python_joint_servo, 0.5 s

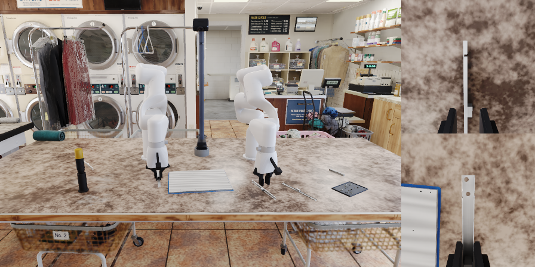R joints 54 13 -39 133 13 38 -6, 490 -215 74, 0 0 -100, 20 -98 0, 11. L joints 42 19 -38 128 19 39 12, 527 298 61, 0 0 -100, 37 -93 0, 26. Camera 1715 -6 627, -96 0 -27, 0 100 0
right.servo_j([0.947, 0.220, -0.686, 2.324, 0.233, 0.658, -0.110])
right.gripper.move(0.011)
left.servo_j([0.732, 0.333, -0.667, 2.234, 0.334, 0.673, 0.206])
left.gripper.move(0.026)

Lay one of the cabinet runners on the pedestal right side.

right.servo_j([1.086, 0.227, -0.639, 2.319, 0.226, 0.653, 0.148])
right.gripper.move(0.000)
